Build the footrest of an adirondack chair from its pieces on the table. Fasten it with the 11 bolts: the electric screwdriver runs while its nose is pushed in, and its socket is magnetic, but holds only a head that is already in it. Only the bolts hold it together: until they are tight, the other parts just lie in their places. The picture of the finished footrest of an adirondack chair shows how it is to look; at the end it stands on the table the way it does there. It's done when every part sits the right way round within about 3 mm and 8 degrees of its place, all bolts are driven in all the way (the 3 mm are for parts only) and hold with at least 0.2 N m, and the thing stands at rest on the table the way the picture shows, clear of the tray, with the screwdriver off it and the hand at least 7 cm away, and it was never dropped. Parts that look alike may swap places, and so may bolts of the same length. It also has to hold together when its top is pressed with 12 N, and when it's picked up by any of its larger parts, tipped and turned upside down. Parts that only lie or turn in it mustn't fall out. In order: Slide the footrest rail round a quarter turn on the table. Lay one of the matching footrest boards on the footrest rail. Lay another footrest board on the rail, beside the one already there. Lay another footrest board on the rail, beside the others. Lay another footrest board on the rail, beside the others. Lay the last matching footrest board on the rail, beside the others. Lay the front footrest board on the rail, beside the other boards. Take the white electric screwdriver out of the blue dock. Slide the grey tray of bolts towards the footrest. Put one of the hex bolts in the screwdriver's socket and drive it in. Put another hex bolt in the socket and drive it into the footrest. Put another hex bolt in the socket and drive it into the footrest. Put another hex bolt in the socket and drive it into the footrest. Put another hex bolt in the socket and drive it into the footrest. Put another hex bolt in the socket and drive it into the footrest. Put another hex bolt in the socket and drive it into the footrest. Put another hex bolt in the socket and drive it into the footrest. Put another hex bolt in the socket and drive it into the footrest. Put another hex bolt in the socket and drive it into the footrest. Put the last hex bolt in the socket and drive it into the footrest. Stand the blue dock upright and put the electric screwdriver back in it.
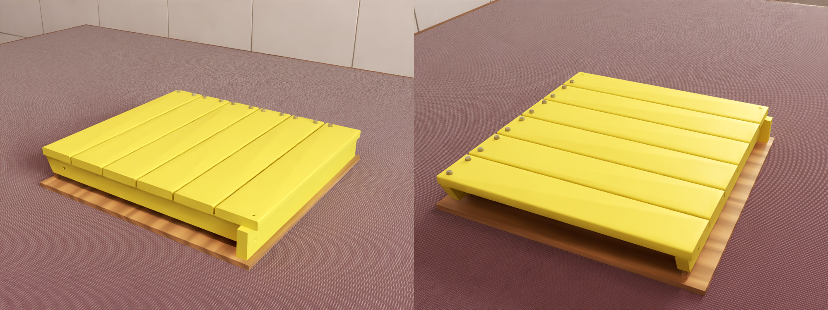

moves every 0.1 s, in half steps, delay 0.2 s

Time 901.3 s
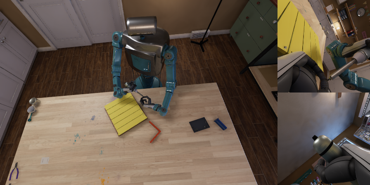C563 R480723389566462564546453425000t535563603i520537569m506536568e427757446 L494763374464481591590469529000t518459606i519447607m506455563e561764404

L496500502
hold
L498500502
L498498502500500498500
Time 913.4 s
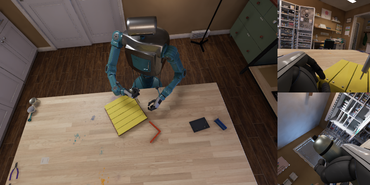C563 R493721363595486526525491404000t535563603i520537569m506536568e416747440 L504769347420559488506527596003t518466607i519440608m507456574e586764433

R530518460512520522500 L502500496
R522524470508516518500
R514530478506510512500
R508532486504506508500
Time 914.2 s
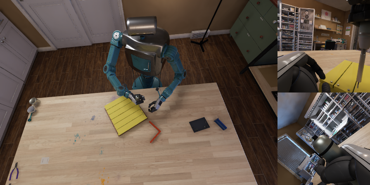C563 R500731353599498512512503401000t535563603i520537569m506536568e417742435 L504769345421560488506528596003t518466607i519440608m507456574e586764432

R500500500
hold
Ri501508488
hold
hold
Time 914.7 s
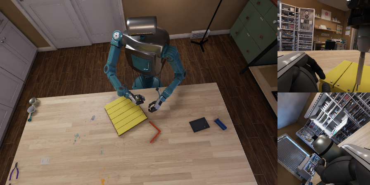C563 R500731353599498512512503401000t535563603i520537569m506536568e417742436 L504769346421560488506528596003t518466607i519440608m507456574e586764432

R500500500500500502500
hold
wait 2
R500498500m499510489
hold
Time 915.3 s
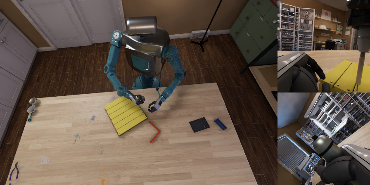C563 R500732353599499512512503401000t535563603i520537569m506536568e417742436 L504769346421560488506528596003t518466607i519440608m507456574e586764432

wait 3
Rm500510490
hold
Rm501510489
hold
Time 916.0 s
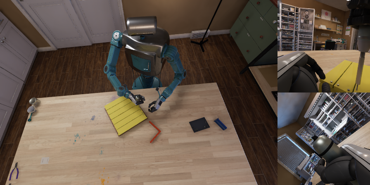C563 R500731353599499512512503401000t535563603i520537569m505536568e417742436 L504769346421560488506528596003t518466607i519440608m507456574e586764432

hold
hold
hold
hold
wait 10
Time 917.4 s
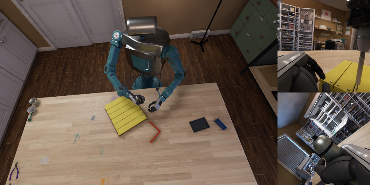C563 R500731353599499512512503401000t535563603i520537569m506536568e417742436 L504769346421560488506528596003t518466607i519440608m507456574e586764432

Rm499510489
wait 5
Rm501509488
hold
hold
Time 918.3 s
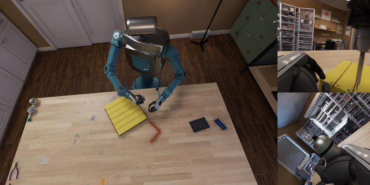C563 R500731353599499512512503401000t535563603i520537569m505536568e417742436 L504769346421560488506528596003t518466607i519440608m507456574e586764432

hold
Rm500510489
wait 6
Ri501508489
hold
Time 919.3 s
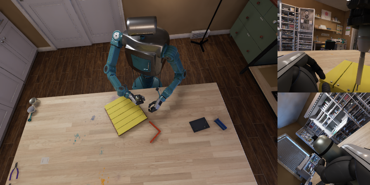C563 R500731353599499512512503401000t535563603i520537569m506536568e417742436 L504769346421560488506528596003t518466607i519440608m507456574e586764432

hold
hold
hold
hold
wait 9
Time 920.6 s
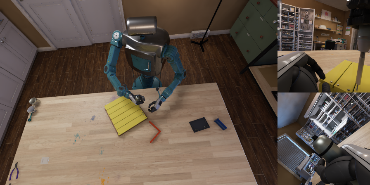C563 R500731353599499512512503401000t535563603i520537569m506536568e417742436 L504769346421560488506528596003t518466607i519440608m507456574e586764432

hold
hold
hold
hold
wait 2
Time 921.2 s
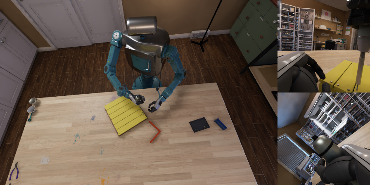C563 R500731353599499512512503401000t535563603i520537569m506536568e417742436 L504769346421560488506528596003t518466607i519440608m507456574e586764432

hold
hold
hold
hold
hold
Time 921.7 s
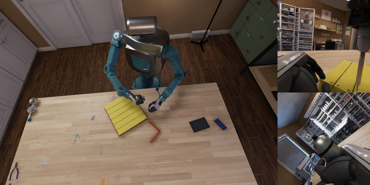C563 R500731353599499512512503401000t535563603i520537569m506536568e417742436 L504769346421560488506528596003t518466607i519440608m507456574e586764432

Rm499510490
hold
hold
Rm500510489
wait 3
Rm501510489
hold
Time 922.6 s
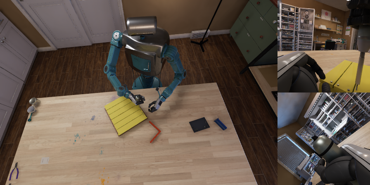C563 R500731353599499512512503401000t535563603i520537569m505537568e417742436 L504769346421560488506528596003t518466607i519440608m507456574e586764432

hold
Ri502508488
hold
hold
hold
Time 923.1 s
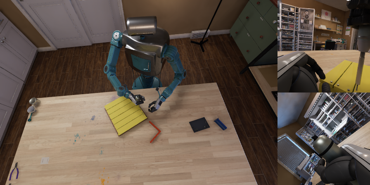C563 R500731353599499512512503401000t535563603i520537569m506537568e417742436 L504769346421560488506528596003t518466607i519440608m507456574e586764432

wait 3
Ri501508488
hold
Rm499509488
hold
hold
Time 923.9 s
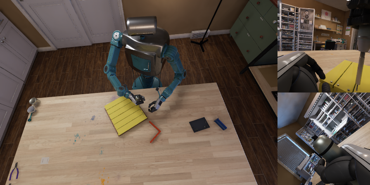C563 R500731353599499512512503401000t535563603i520537569m505536568e417742436 L504769346421560488506528596003t518466607i519440608m507456574e586764432

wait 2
Rm500510489
hold
R500502502
R498508502
R496512502m501510489
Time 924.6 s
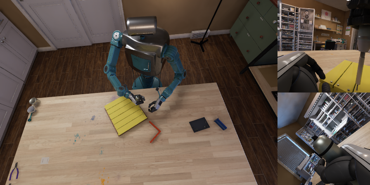C563 R500732353599499512512503401000t535563603i520537569m505536568e417742436 L504769346421560488506528596003t518466607i519440608m507456574e586764432

R498508502
R500504502
R500504500
R500506500
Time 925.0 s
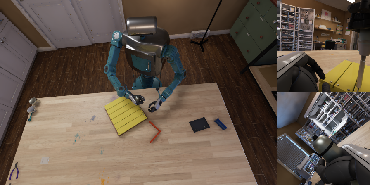C563 R499734354599499512512503401000t535563603i520537569m506536568e417743437 L504769346421560488506528596003t518466607i519440608m507456574e586764432

R500506502
R502506504
R502506504m500510489
R502506502
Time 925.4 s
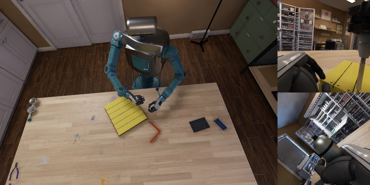C563 R499735354599499512512503401000t535563603i520537569m506536568e418744437 L504769346421560488506528596003t518466607i519440608m507456574e586764432

hold
hold
hold
hold
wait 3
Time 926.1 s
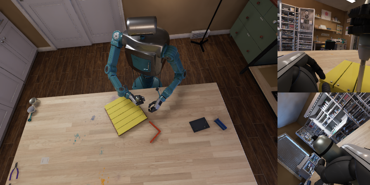C563 R500736354599499512512503401000t535563603i520537569m506536568e418745437 L504769346421560488506528596003t518466607i519440608m507456574e586764432

hold
hold
hold
hold
Rm499510489
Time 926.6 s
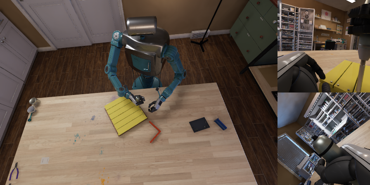C563 R500736354599499512512503401000t535563603i520537569m506536568e418745437 L504769345421560488506528596003t518466607i519440608m507456574e586764432

hold
hold
Rm500510489
hold
hold
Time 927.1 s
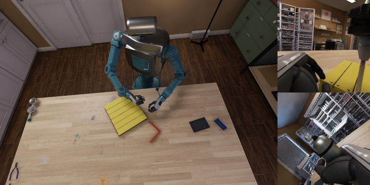C563 R500736354599499512512503401000t535563603i520537569m505536568e418745437 L504769346421560488506528596003t518466607i519440608m507456574e586764432

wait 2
Rm501510489
R500502500
R500506500
R500508500
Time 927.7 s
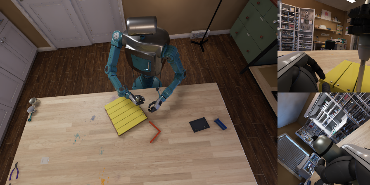C563 R499736354599499512512503401000t535563603i520537569m506536568e418745437 L504769346421560488506528596003t518466607i519440608m507456574e586764432

R502508500
R502506500
hold
hold
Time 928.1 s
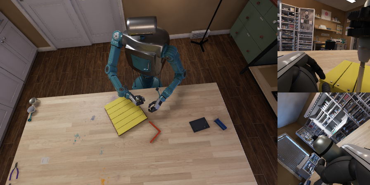C563 R500737354599499512512502401000t535563603i520537569m506536568e419745438 L504769346421560488506528596003t518466607i519440608m507456574e586764432

hold
hold
R500506500i501508488e514514506
R500508500
hold
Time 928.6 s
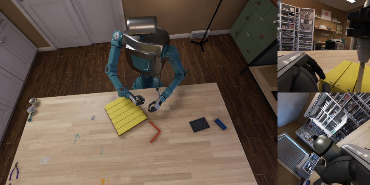C563 R500737354599500512512502401000t535563603i520537569m506536568e419746438 L504769346421560488506528596003t518466607i519440608m507456574e586764432

R498508500m499510489
R498510500
hold
hold
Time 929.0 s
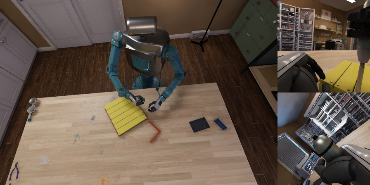C563 R500738354599500512512502401000t535563603i520537569m505536568e420747438 L504769346421560488506528596003t518466607i519440608m507456574e586764432

R500510500m500510489
hold
hold
hold
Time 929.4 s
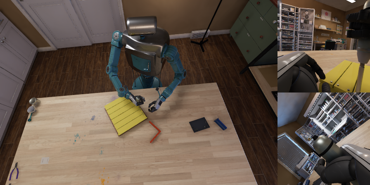C563 R500738354599500512512502401000t535563603i520537569m505536568e420747438 L504769346421560488506528596003t518466607i519440608m507456574e586764432

R498510500
hold
hold
hold
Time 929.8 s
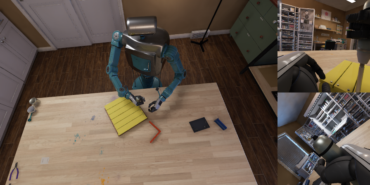C563 R500738354599500512512502401000t535563603i520537569m505536568e420747438 L504769346421560488506528596003t518466607i519440608m507456574e586764432

hold
R498510500
hold
hold
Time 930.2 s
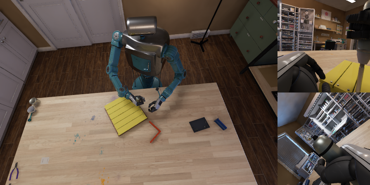C563 R500739354599500512512502401000t535563603i520537569m505536568e420747438 L504769346421560488506528596003t518466607i519440608m507456574e586764432

hold
R500510500
hold
R498510500m501510489
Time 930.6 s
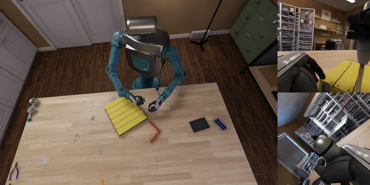C563 R500739354599500512512502401000t535563603i520537569m505536568e420747438 L504769346421560488506528596003t518466607i519440608m507456574e586764432

hold
hold
Rm500510489
R500510500
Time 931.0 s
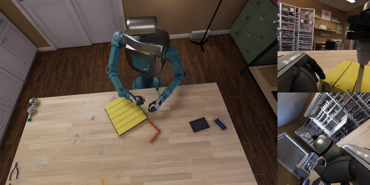C563 R500739354599501512512502401000t535563603i520537569m506536568e420747438 L504769346421560488506528596003t518466607i519440608m507456574e586764432

hold
R498510500
R498510500
hold
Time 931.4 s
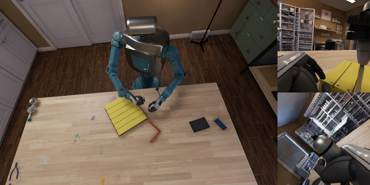C563 R500739354599501512512502401000t535563603i520537569m506536568e421747438 L504769346421560488506528596003t518466607i519440608m507456574e586764432

Rm499510489
hold
R498510500
hold
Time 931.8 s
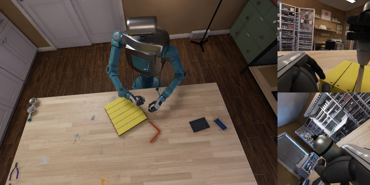C563 R500739354599501512512502401000t535563603i520537569m505536568e421747438 L504769346421560488506528596003t518466607i519440608m507456574e586764432

hold
R498510500
Rm500510489
hold
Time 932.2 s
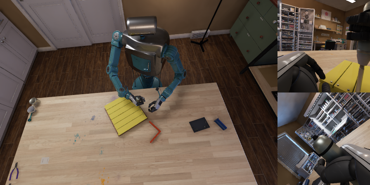C563 R500739354599501512512502401000t535563603i520537569m505536568e421747438 L504769346421560488506528596003t518466607i519440608m507456574e586764432

hold
R498510500
hold
hold
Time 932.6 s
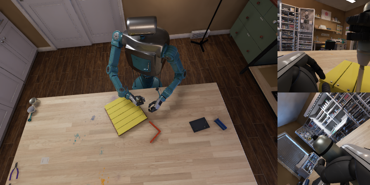C563 R500739354599501512512502401000t535563603i520537569m505536568e421747438 L504769346421560488506528596003t518466607i519440608m507456574e586764432

hold
R500512498
hold
R498510500
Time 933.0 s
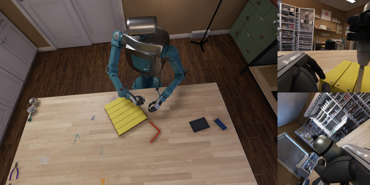C563 R500740354599501512512502401000t535563603i520537569m505536568e421747438 L504769346421560488506528596003t518466607i519440608m507456574e586764432

hold
R498510500
hold
hold
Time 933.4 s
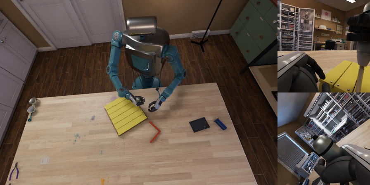C563 R500740354599501512512502401000t535563603i520537569m505536568e421747438 L504769346421560488506528596003t518466607i519440608m507456574e586764432

hold
R498512500
hold
hold
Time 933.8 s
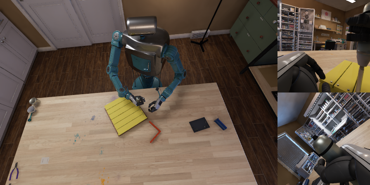C563 R500740354599501512512502401000t535563603i520537569m505536568e421747438 L504769346421560488506528596003t518466607i519440608m507456574e586764432

hold
hold
Ri501509489
hold
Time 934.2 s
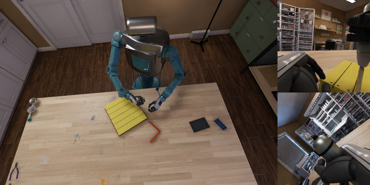C563 R500740354599501513513502401000t535563603i520537568m505536567e421747438 L504769346421560488506528596003t518466607i519440608m507456574e586764432

Rm501510490
hold
hold
hold
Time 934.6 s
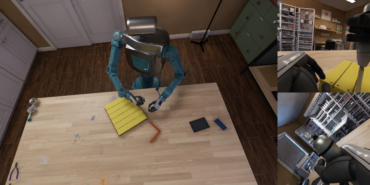C563 R500740354599501512512502401000t535563603i520537569m506536568e421747438 L504769346421560488506528596003t518466607i519440608m507456574e586764432

hold
Rm499510490
hold
R498512500
hold
hold
Rm500510489
Ri501508489
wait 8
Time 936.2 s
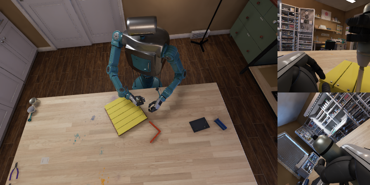C563 R500740354599501512512502401000t535563603i520537569m505536568e421747438 L504769346421560488506528596003t518466607i519440608m507456574e586764432

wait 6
R498508500 L500498500
R498502500500500500500 L502494500500502498500
R498496500 L504488498500502496500
R500490498500500500500 L510484494498506494500
R498482500 L516484492496510490500
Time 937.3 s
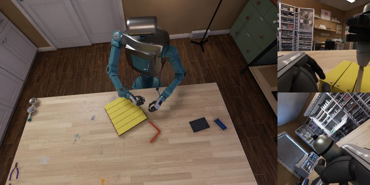C563 R500739354599502512512502401000t535563603i520537569m505536568e420747438 L505768346421561488507528596003t518466607i519440608m507456574e587764431

R496468504498498496500 L526484488494512486500
R492460512496496496500 L534486486494516482500
R486460522494492492500 L542496486492520478500
R476462530492488486500e490508512 L544500486492520476500
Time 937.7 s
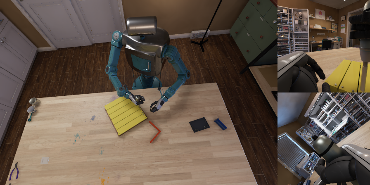C563 R499734355599500514514501401000t535563603i520537569m505537568e418746438 L510765344427568493519530594003t518466607i519440608m507456574e596757424

R470466540488482482500 L546502486492520476500e562420457
R466468546486480480500 L546500484492522476500
R463472550486478476500 L546502484492522476500
R461474552486476476500 L546502484492520476500
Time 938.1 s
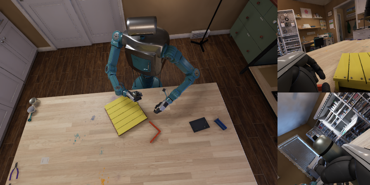C563 R493726364596489525524492403000t535563603i520537569m505537568e417749442 L520766341439579499538531587003t518466607i519440608m507456574e609740414

R459474554486476476500 L544502486492520476500
R459474552484476474500 L540502486492520478500
R459476552484476474500 L534502490494516482500
R461476550484476476500i502508489 L526502492496512486500
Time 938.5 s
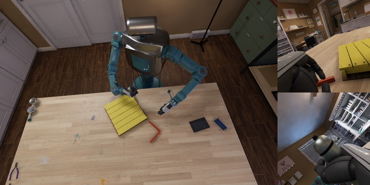C563 R484720375588475541536477410000t535563603i520537569m505536568e419753446 L530766338453588502555528579003t518466607i519440608m507456574e615727409

R461476552486476476500e504506504 L518502496496508490500
R466476548488478478500 L512502496498506494500
R472480542488482480500
R480484532490484484500
